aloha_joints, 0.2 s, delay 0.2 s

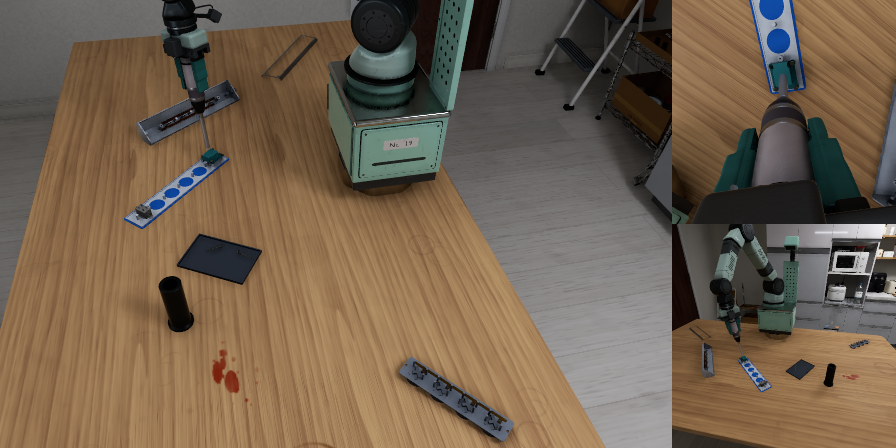R joints 33 33 17 113 -3 40 -61, 407 -144 204, -5 15 -99, 70 -70 -14, 37. Camera 345 1025 859, -17 -70 -70, -98 22 2
[0.577, 0.583, 0.300, 1.970, -0.054, 0.704, -1.059, 0.39]

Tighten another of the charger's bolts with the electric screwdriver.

[0.382, 0.535, 0.203, 2.015, -0.169, 0.623, -0.853, 0.27]
